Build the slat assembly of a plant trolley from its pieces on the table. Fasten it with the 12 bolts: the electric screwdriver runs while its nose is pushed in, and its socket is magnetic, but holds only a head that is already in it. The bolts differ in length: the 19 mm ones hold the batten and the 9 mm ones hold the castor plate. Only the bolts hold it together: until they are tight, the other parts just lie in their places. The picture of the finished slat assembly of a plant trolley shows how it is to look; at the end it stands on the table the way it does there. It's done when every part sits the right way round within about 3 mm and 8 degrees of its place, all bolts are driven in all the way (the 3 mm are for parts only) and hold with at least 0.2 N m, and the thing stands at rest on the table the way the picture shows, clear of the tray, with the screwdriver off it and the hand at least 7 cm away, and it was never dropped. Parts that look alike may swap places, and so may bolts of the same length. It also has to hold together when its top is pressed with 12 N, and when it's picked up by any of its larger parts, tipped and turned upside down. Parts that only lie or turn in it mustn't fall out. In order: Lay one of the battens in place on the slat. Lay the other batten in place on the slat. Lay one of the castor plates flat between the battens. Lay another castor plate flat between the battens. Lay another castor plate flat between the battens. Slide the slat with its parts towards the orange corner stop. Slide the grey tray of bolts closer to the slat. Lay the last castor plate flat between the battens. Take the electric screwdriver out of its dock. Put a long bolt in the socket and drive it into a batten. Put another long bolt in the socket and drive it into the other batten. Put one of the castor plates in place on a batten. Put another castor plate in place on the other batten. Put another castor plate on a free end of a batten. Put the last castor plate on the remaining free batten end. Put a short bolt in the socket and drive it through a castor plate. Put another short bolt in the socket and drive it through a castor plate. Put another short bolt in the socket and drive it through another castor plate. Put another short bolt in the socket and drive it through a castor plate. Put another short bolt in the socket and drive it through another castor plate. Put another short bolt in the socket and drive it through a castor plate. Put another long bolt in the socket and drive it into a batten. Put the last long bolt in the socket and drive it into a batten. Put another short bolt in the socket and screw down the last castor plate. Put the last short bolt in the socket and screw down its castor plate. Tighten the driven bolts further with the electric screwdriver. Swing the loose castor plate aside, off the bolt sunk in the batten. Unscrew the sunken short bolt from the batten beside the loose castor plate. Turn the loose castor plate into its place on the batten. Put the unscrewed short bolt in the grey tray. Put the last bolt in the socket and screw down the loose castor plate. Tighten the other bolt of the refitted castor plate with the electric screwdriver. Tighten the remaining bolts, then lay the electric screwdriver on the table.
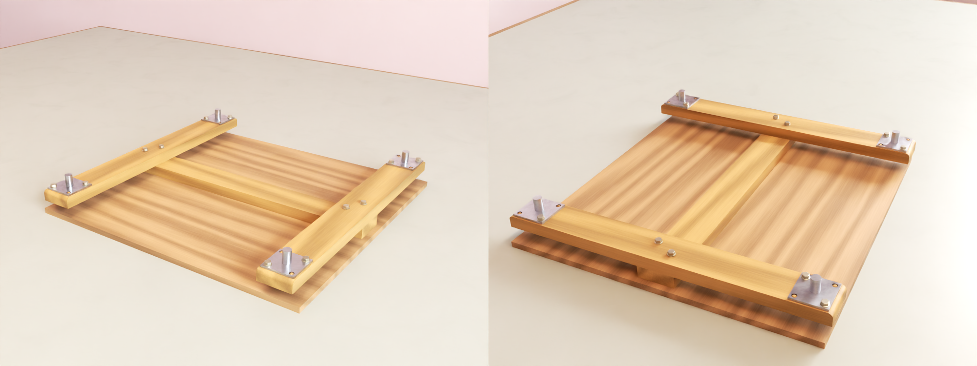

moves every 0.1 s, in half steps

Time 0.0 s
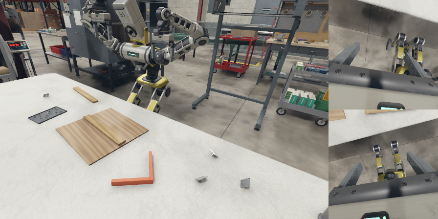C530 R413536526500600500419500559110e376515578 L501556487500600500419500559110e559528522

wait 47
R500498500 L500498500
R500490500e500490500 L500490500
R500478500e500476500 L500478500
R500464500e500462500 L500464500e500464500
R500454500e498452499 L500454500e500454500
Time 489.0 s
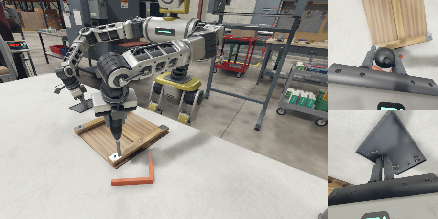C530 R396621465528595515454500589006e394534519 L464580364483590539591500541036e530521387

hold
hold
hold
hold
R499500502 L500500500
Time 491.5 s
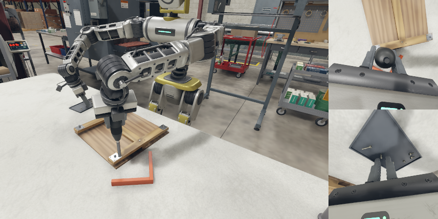C530 R397619469526596514454500589015e394532524 L464581364483590539591499541036e529522387

R490496494490500520495
R485500493487500525500
R484500492486500527500 L500508500
R485500493487500525500
R490500494488500519500 L500510500
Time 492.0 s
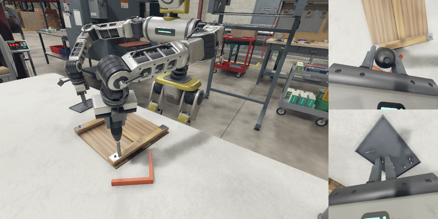C530 R394618467505600503453500589010e394530529 L464581364483590539591499541036e530522387

R493500496494500510500
hold
hold
R501500498500500500500 L499510502
hold
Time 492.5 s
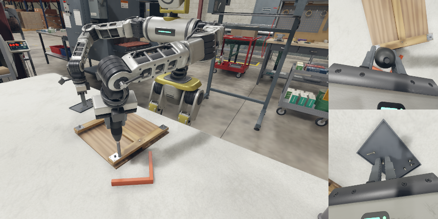C530 R393618467500600500454500589010e394530530 L464582364483590539591500541036e530523387

L500510500
hold
hold
hold
L500510500
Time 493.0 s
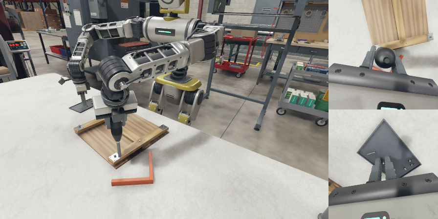C530 R393618467500600500454500589010e394530530 L464582364483590539591500541036e530523387

hold
hold
hold
hold
hold
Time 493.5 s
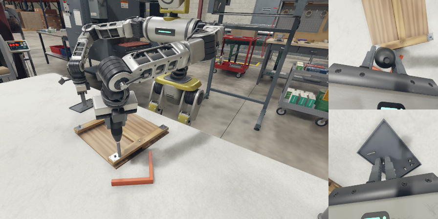C530 R393618467500600500454500589010e394530530 L464582364483590540591500541036e530523387

hold
hold
hold
hold
L500510500
